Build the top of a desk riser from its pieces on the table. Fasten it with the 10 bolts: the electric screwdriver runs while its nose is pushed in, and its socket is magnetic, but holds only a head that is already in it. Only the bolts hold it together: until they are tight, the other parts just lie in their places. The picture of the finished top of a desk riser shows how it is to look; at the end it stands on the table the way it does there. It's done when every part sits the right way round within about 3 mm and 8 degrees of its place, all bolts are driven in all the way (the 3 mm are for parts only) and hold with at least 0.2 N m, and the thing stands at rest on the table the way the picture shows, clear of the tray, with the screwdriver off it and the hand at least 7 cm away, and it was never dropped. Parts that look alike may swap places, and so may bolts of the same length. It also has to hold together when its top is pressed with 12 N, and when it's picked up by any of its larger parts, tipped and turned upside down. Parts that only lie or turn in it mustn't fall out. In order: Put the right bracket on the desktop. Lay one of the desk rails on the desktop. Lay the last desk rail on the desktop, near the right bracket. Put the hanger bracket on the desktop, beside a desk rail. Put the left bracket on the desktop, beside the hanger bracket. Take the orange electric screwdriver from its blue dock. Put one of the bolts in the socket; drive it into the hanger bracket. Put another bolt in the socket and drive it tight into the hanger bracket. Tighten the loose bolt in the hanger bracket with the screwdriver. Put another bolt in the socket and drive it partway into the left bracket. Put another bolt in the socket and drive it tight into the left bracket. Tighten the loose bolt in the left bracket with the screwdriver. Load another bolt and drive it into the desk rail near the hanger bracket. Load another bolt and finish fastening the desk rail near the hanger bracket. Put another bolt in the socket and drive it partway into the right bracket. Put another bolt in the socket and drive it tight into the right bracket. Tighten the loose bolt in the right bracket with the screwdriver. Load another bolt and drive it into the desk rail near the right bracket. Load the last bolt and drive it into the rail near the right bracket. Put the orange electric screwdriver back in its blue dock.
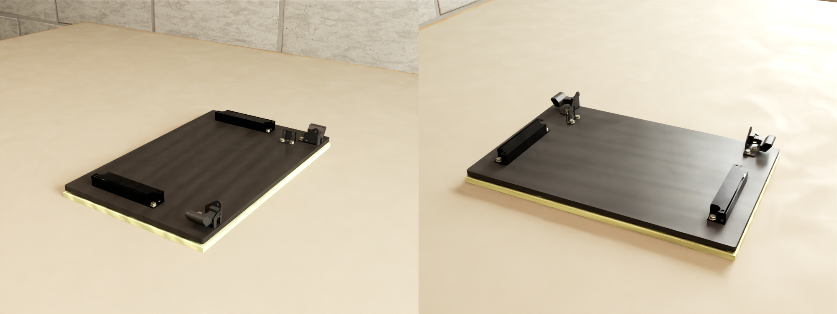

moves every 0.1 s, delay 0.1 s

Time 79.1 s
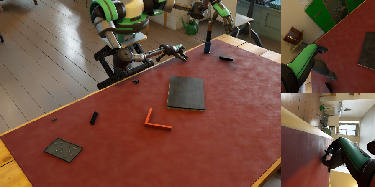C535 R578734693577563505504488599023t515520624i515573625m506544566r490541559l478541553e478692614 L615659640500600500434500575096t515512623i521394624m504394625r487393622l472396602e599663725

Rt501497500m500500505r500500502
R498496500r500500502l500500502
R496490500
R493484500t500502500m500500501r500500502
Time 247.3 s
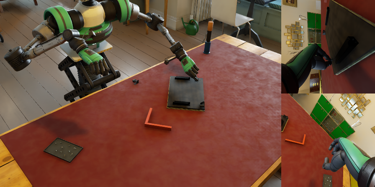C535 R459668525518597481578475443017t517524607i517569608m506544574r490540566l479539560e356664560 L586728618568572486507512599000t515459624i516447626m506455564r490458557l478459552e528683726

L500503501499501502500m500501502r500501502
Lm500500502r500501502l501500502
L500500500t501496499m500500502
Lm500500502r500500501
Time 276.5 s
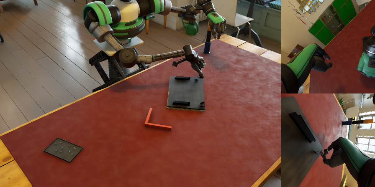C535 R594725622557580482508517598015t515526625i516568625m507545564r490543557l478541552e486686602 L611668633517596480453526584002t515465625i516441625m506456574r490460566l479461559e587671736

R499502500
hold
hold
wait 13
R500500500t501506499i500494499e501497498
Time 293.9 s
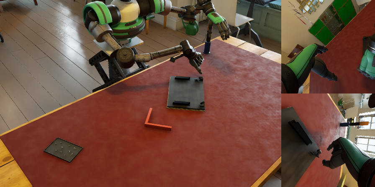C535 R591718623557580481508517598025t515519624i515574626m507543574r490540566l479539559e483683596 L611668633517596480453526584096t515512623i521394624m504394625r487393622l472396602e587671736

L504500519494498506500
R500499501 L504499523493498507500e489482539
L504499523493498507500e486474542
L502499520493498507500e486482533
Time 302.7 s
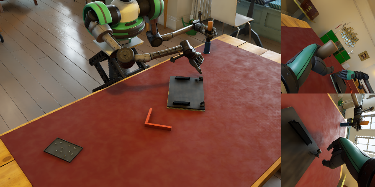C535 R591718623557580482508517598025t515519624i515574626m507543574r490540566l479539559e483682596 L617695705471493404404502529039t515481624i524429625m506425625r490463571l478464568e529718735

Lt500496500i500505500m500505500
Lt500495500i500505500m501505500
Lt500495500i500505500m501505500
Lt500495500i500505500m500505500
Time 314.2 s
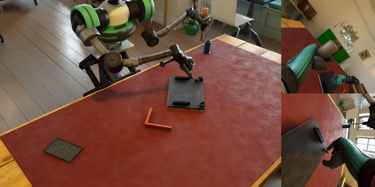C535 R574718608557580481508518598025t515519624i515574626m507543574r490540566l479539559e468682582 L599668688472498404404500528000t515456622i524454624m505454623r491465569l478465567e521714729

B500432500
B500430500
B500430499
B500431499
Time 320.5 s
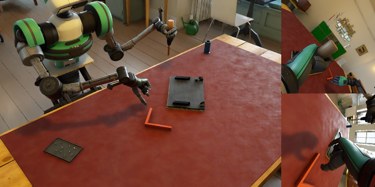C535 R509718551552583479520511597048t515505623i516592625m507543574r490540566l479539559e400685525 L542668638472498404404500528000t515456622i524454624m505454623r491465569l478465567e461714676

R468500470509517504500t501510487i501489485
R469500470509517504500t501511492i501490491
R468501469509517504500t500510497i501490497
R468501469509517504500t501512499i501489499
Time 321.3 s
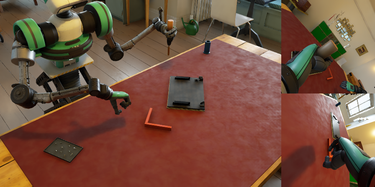C535 R481719525532593482565493576009t518530606i518563608m507543574r490540566l479539559e371690516 L542668638472498404404500528000t515456622i524454624m505454623r491465569l478465567e461714676

R468502470509517504500t500499499i501493498m499500499r500500499l500500499
R468503470509517504500t501507496i503488495m500500497r500500497l500500497
R468504469509517504500t501514493i503484492
R468504469509517504500t501512495i501490495m500500497r500500497l501500497
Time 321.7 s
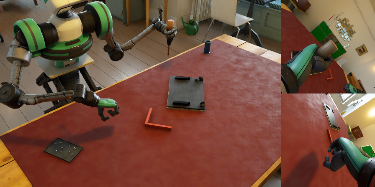C535 R468720513523597487582488556004t518531605i519557606m506543573r490540565l479539558e357688515 L542668638472498404404500528000t515456622i524454624m505454623r491465569l478465567e462714676

R468504470509517504500t500497503i498510505m500500503r500500503l500500503
R468504469509517504500t500495503i498510505m500500502r500500502l500499503 Li492519489
R468504469509517504500t499495503m500500502l500500502
R467505468509517505500m500500501r500500501l500500501 Lt505478489
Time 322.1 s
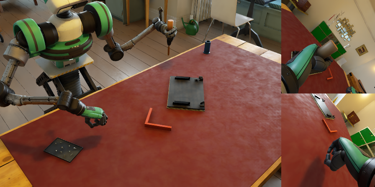C535 R454722500515599496594487532000t518536605i519557607m507543573r490540565l479539559e346685515 L542668638472498404404500528000t515456622i524454624m505454623r491465569l478465567e462714676

R467506468509517505500t500499501
R468506468509517504500 Lr500497493
R468507469509518504500e483488501
R467506469509518504500
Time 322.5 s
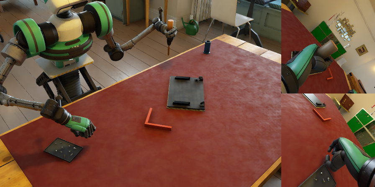C535 R440724487509599506599490507003t518533606i518560608m507543574r490540566l479539559e337681516 L542668638472498404404500528000t514456622i523455624m505454623r491465568l478465567e462714676

R467506470509517504500
R468506470508516504500
R472505473507514504500
R479504480506511503500
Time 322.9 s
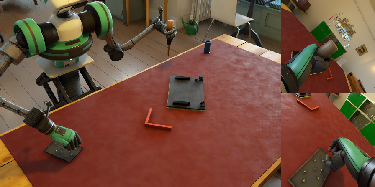C535 R425727473507598518598498478003t518533606i518560608m507543574r490540566l479539559e331676517 L542668638472498404404500528000t514456622i523455624m505454623r491465568l478465567e462714676

R487502488503507502500
R494501495
hold
R500500500500500500500
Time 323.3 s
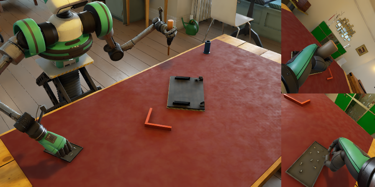C535 R421728469506597522595501470003t518533606i518560608m507543574r490540566l479539559e330676517 L542668637472498404404500528000t514456622i523455624m505454623r491465568l478465567e461714676

hold
R500499500
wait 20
Lt505478490
hold
hold
hold
Lt505478489
hold
hold
hold
hold
hold
hold
hold
hold
hold
hold
hold
hold
hold
hold
hold
hold
hold
R499502500
R499509500500502500500
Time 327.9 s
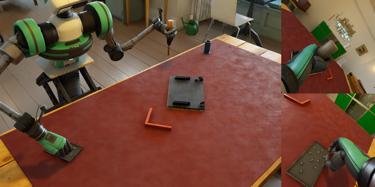C535 R421728469506597522595501470003t518533606i518560608m507543574r490540566l479539559e330676517 L542668638472498404404500528000t514456622i523455624m505454623r491465568l478465567e461714676

R500516500500503500500
R500520500500503500500
R499520500500502500500
R499516501
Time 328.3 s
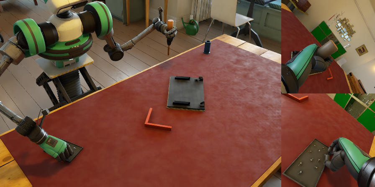C535 R421735469507597522594501467003t518533606i518560608m507543574r490540566l479539559e330678518 L542668638472498404404500528000t514456622i523455624m505454623r491465568l478465567e461714676

R500509501
R500504500 Lt504478490
hold
hold
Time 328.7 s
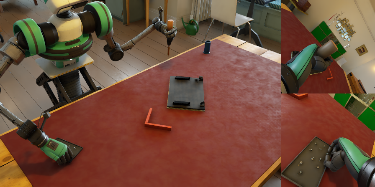C535 R421738469507597522594501466003t518533606i518560608m507543574r490540566l479539559e331679518 L542668638472498404404500528000t514456622i523455624m505454623r491465568l478465567e461714676

Ri500501500 Li493518490
hold
R499500500500501500500
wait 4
Rt500502500i500498500
Rt499505500i500496500
R499501500i500496500
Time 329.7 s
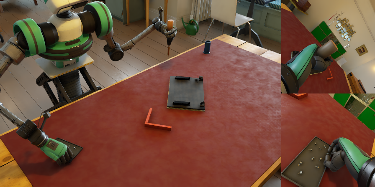C535 R421738469507597522594501466003t518534606i518561607m507543574r490540566l479539559e331679518 L542668638472498404404500528000t514456622i523454624m505454623r491465568l479465567e461714676

Rt500503500i501496500
Ri500496500
R500501500i500496500
Rt500501500i500496500
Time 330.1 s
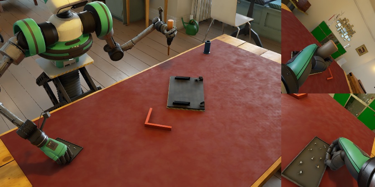C535 R421738469507597522594501466000t517538606i519555607m507543574r490540566l479539559e331679518 L542668638472498404404500528000t514456622i523454624m505454623r491465568l479465567e461714676

Rt500503500
hold
Rt500499500i500500501
Rt500500499i500499499m500500499r500500499l500500499
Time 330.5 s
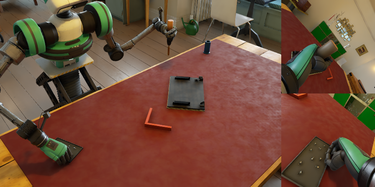C535 R421738469507597522594501465000t518540606i519553608m507543574r490540566l479539559e331679518 L542668638472498404404500528000t514456622i523454624m505454623r491465568l479465567e461714676

Rm500500497r500500498l500500498
R500500500t500501500i500498500r500500497
R500496500m500500497l500501498
R500491500i500499500
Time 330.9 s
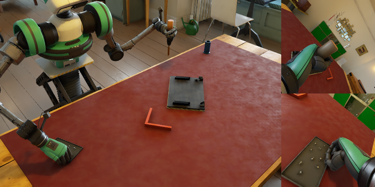C535 R421738469507597522594501466000t518539606i519552607m507543572r490540564l479539558e331679518 L542668638472498404404500528000t514456622i523454624m505454623r491465568l479465567e461714676

R499489500t500502499i500499499r500501499
R499490500
R500494500i500498499
hold
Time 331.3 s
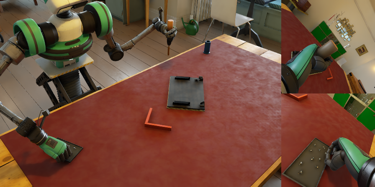C535 R420735469507597522594501466000t517539606i519552608m507543570r490541562l479540557e330678518 L542668638472498404404500528000t514456622i523454624m505454623r491465568l479465567e461714676

R500499500
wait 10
Li492519489
hold
hold
hold
hold
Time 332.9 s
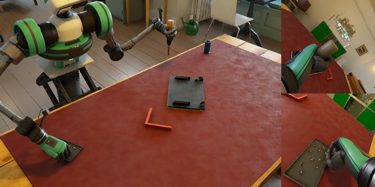C535 R421734469507597522594501466000t517539606i519552608m507543570r490541562l479540557e330678518 L542668638472498404404500528000t515456622i524454624m505454623r491465568l478465567e461714676

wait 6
Lt505478489
hold
hold
hold
Lt504479490i492518490
hold
hold
Li492518490
R502499502501500499500 L498497495501501500500
R507497504503500499500 L495495488501503500500
R513495508506500498500 L490491476501505500500
R518493511508500497500 L486488465500507500500i492518490
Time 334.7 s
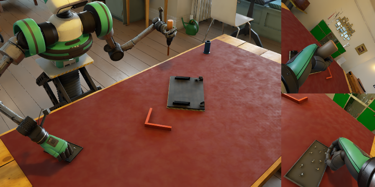C535 R423733471508597524594501466000t517539606i519552608m507543570r490541562l479540557e331678518 L540666634469498405405500531000t515456622i524455624m505454623r491465568l478465567e462714676

R523491515511501495500 L483486457500509499500
R528489519514501495500e516507496 L482484454500510500500
R533488521515501494500 L481483453501510500500
R535487523516501494500 L481484452501509500500
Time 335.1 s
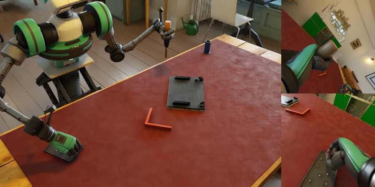C535 R433729478514590540594501465000t517539606i519552608m507543570r490541562l479540557e336681517 L533661616457498410410500543000t515456622i524454624m505454623r491465568l478465567e464715674

R536487524516501493500 L482484452500509500500
R536487523516502493500 L482484452500510500500i492519489
R536488524517502493500 L481484452501510499500
R536488525517501494500 L481484452501509499500t505479490
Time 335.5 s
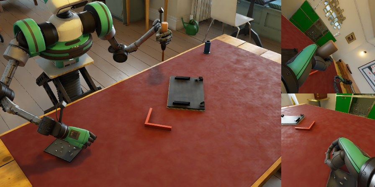C535 R449724489523577560593501463000t517539606i519552608m507543570r490541562l479540557e345686516 L525654596444497417417500556000t514456622i523455624m505454623r491465568l478465567e470714670

R536488525516501494500 L481484452501509500500
R536489524516502493500 L481484452501510500500e523493480
R537490524517502493500 L481484452500510500500
R537491524517501493500 L480484452500509500500
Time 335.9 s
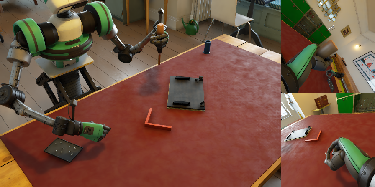C535 R464718499531558576592501462000t517539606i519552608m507543570r490541562l479540557e356691518 L517648576433497426426500568000t514456622i523455624m505454623r491465568l478465566e480711664

R536492524517501494500e526510507 L481485452501509500500
R536491525516502494500 L481484452501509499500
R537492525516502493500 L482484452500509499500
R537492526517502493500 L481483452500509500500
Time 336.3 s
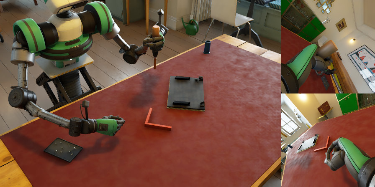C535 R480714510536535586592502461000t517539606i519552608m507543570r490541562l479540557e367696521 L508642556422498437437501578000t514456622i523455624m505454623r491466568l478465566e490706652

R537492526517502493500 L481483452500509500500
R536492526517501493500 L481483451501509500500
R535493526516501494500 L482484453501508500500
R533492524515502495500 L483485456500508499500
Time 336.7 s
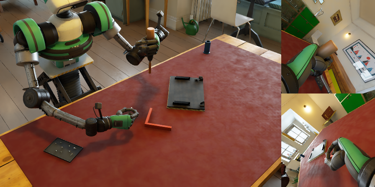C535 R496710521539509591592503460000t517539606i519552608m507543570r490541562l479540557e380700528 L500635537414497449449500586000t514456622i523455624m505454623r491466568l479465566e496699636

R529493521513502495500 L486487464500506499500
R524495518511501495500 L490490474501504500500
R518496514508501497500 L495494486501502500500
R512497510505501498500 L498497495
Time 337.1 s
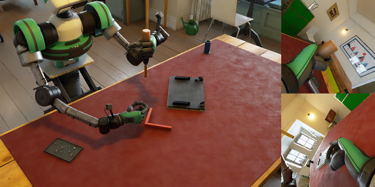C535 R507707529541489591591504460000t517539606i519552608m507543570r490541562l479540557e392702536 L495631523410497457457500590000t514456622i523455624m505454623r491465568l479465566e498692622

R506498505503501499500
R502499502 L499499500500499499500
hold
hold
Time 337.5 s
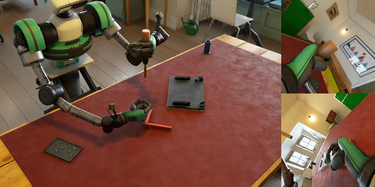C535 R510706531542485590591505459000t517539606i519552608m507543570r490541562l479540557e395702538 L494631523410497457457500590000t514456622i523455624m505454623r491465568l479465566e498691621

L500499501500500499500
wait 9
R500499501
hold
hold
hold
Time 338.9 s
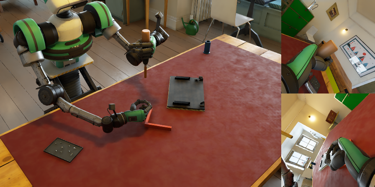C535 R510706531542485590591505459000t517539606i519552608m507543570r490541562l479540557e395702538 L495631523410497457457501590000t514456622i523455624m505454623r491465568l479465566e498692621

hold
Lt504479490
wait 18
L499500500
L499506500500499499500
Rt501502499 L499515499500497499500
L499526498500494498500
L498534497501492498500
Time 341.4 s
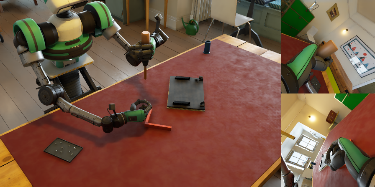C535 R510706531542485590591505459000t517539606i519552608m507543570r490541562l479540557e395702538 L494634522411497455455501589000t514456622i523455624m505454623r491465568l479465566e496694622

L498540497501492498500
L498540498500492498500
L499536498500494498500
L499528499501496499500
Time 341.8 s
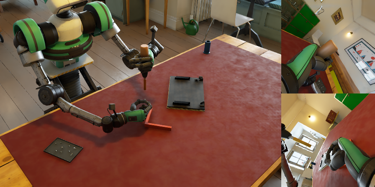C535 R510706531542485590591505459000t518539606i519552608m507543570r490541562l479540557e395702538 L494650521416499445445502583000t514455622i523455624m505454623r491465568l479465566e490703629

Rt500502499 L500520500
L500513501
L500506500
hold
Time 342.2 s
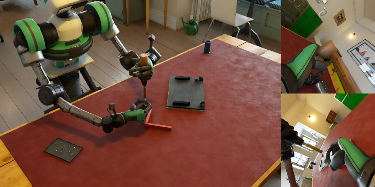C535 R510706531542485590591505459000t518539606i519552608m507543570r490541562l479540557e395702538 L494660520419499442442502581000t514455622i523455624m505454623r491465568l479465566e487706633

hold
hold
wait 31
R499497500502500499500
R499495500504499497500e502499499
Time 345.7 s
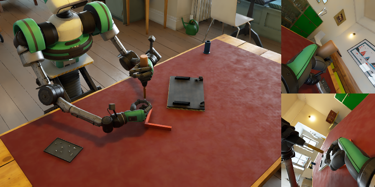C535 R510706531542485590591505459000t518539606i519552608m507543570r490541562l479540557e395702538 L494660520418499442442501582000t514455622i523455624m505454623r491465568l479465566e487707633

R499495501504499497500
L500499501500500499500
R499497500500500499500
hold
